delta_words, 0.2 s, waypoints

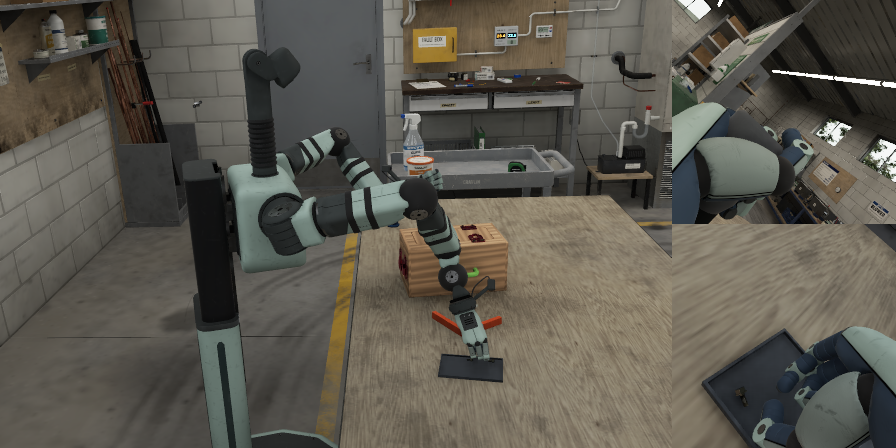R 313 866 1403, 28 95 14, 4 14 -99, 2, tips 15 28 91, 15 50 91, 6 36 63, -8 34 55. L 244 530 1756, 12 -29 -95, -95 24 -19, 0, tips 33 -54 86, 17 -30 64, 5 -28 61, -8 -26 55. Base. Camera 892, -2 34 94, 100 5 0

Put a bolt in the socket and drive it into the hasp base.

R right 0 close 1t500500500i500500500m500500500r500500500 L right 1 down 5 tipnear 1t495490494i500493478m500490484r501489485 B500500500
